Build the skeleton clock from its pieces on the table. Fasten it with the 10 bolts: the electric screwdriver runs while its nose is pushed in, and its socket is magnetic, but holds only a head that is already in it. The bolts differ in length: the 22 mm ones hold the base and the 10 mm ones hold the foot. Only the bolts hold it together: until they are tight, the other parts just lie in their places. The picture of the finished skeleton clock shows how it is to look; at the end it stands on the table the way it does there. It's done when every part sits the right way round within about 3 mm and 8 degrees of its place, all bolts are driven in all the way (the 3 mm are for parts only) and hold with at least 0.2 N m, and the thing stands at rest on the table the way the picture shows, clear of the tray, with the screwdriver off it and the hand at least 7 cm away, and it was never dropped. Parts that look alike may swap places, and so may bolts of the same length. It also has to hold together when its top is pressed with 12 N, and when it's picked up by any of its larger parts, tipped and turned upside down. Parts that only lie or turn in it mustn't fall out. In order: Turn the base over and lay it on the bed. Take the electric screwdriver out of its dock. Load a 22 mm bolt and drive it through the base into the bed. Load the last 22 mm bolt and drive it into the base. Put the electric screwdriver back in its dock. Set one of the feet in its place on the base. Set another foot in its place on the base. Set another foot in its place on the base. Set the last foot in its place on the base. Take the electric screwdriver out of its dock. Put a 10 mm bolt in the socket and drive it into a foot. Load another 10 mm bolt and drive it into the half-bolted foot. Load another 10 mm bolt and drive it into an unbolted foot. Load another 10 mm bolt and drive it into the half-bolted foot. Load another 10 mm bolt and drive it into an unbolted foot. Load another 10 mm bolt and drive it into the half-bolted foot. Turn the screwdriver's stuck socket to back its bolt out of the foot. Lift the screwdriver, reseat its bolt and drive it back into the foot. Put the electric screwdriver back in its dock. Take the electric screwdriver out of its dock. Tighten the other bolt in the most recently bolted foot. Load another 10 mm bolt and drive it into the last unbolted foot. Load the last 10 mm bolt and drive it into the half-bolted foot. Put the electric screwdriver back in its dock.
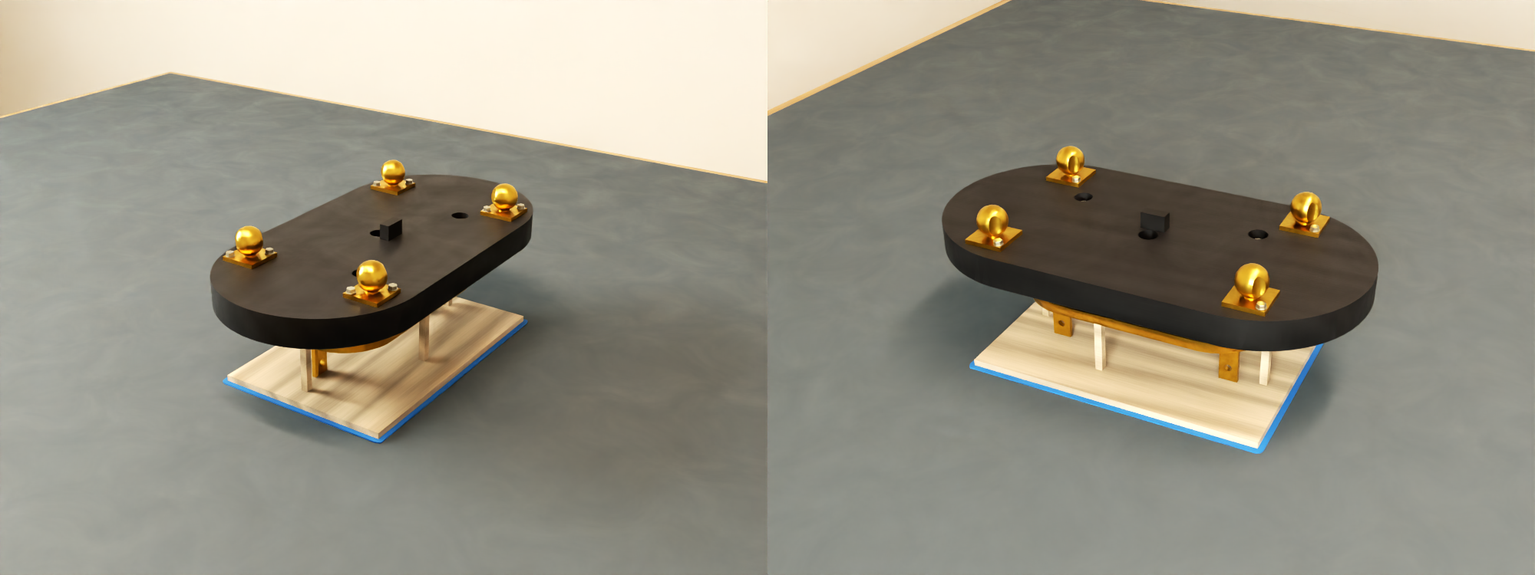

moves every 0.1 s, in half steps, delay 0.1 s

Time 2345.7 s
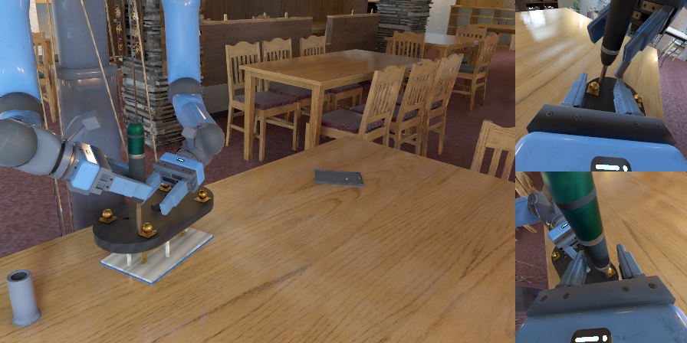C523 R450588452576548543545509411056e374569500 L451602459458531415410491542050e452574584

hold
hold
hold
hold
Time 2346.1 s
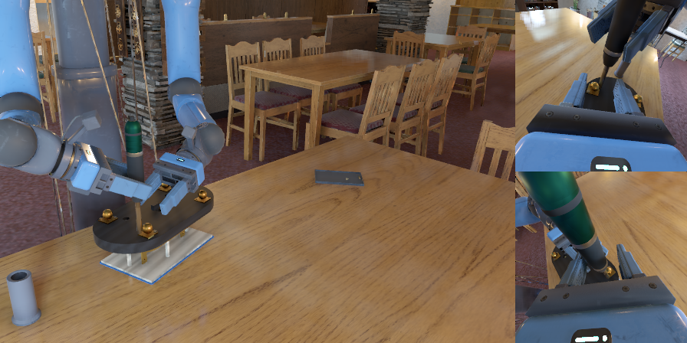C523 R450588452576548543545509411056e374569500 L451602459458531415410491542050e452574584

hold
hold
hold
hold
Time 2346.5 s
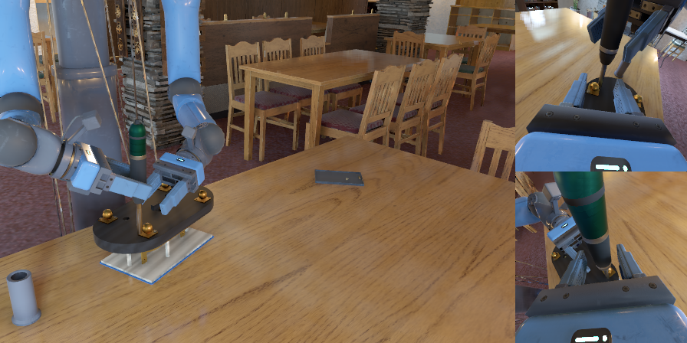C523 R450588452576548543545509411056e374569500 L451602459458531415410491542050e452574584

hold
hold
hold
hold
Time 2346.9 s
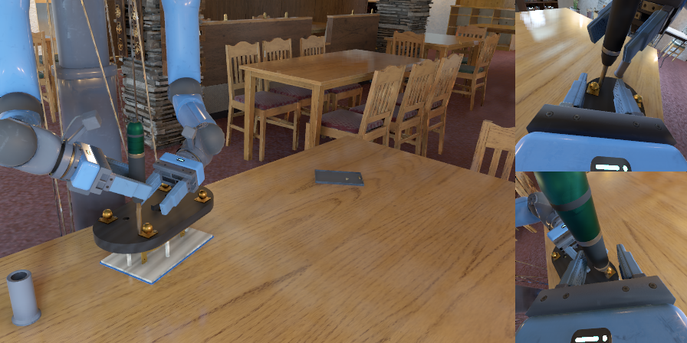C523 R450588452576548543545509411056e374569500 L451602459458531415410491542050e452574584

hold
hold
hold
hold
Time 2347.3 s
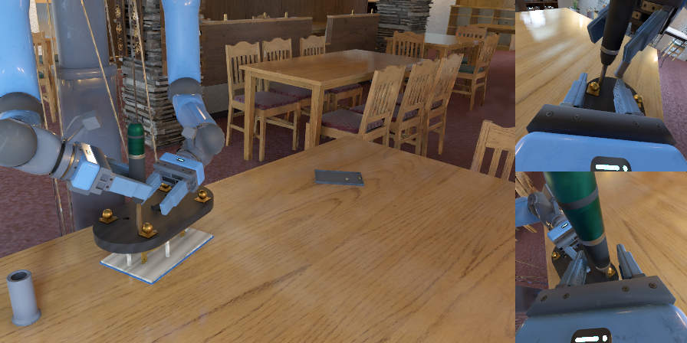C523 R450588452576548543545509411056e374569500 L451602459458531415410491542050e452574584

hold
hold
hold
hold
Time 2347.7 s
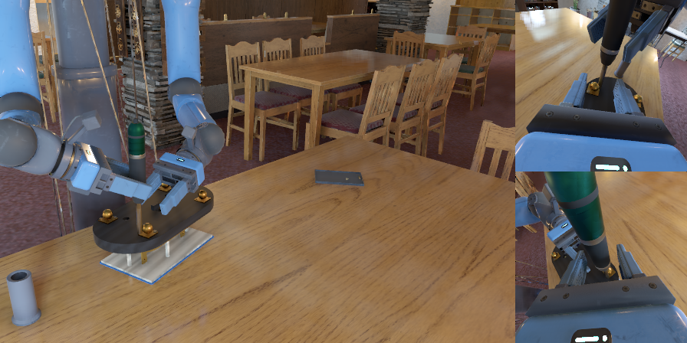C523 R450588452576548543545509411056e374569500 L451602459458531415410491542050e452574584

hold
hold
hold
hold
